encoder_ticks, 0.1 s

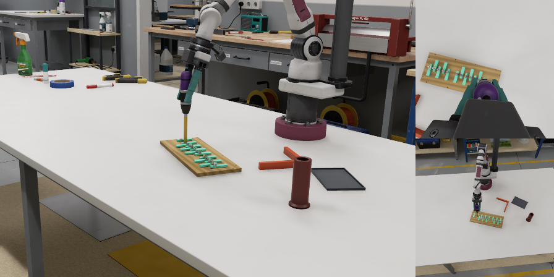R joints 16 20 116 -2 29 -18, 417 -107 916, 34 -6 -94, -17 -99 0, 33. Camera 1346 1030 1213, -64 -71 -27, -75 66 2
2227,2273,3363,2023,2376,1848,33

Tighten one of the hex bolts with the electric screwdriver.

2225,2278,3366,2022,2367,1855,25
